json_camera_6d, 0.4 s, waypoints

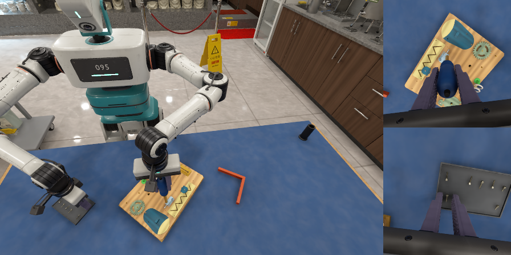R -442 320 712, -3 67 74, -89 -35 28, 20. L -102 211 607, -2 68 73, -99 11 -12, 32. Base. Camera 768, 2 -68 -73
{"right": {"position": [-0.442, 0.320, 0.712], "rotation": [-0.448, 0.652, -0.612, -0.894, -0.347, 0.283], "gripper": 0.020}, "left": {"position": [-0.102, 0.211, 0.607], "rotation": [0.161, 0.727, -0.668, -0.987, 0.105, -0.123], "gripper": 0.032}, "base": [0.000, 0.000, 0.000]}

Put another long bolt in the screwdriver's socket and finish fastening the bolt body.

{"right": {"position": [-0.440, 0.321, 0.711], "rotation": [-0.446, 0.652, -0.613, -0.895, -0.343, 0.286], "gripper": 0.011}, "left": {"position": [-0.102, 0.214, 0.610], "rotation": [0.160, 0.727, -0.668, -0.987, 0.103, -0.125], "gripper": 0.023}, "base": [0.000, 0.000, 0.000]}
